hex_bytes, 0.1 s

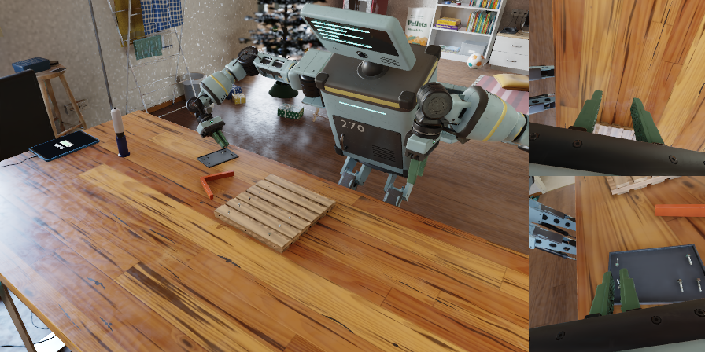R -164 779 1509, 61 57 -55, -67 0 -74, 10. L 402 551 898, 0 100 1, -63 1 -78, 41. Base. Camera 818, 0 53 85, 100 -1 0

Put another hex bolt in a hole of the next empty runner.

7E07FA8128648017B9E838008008008008008009F6800800800
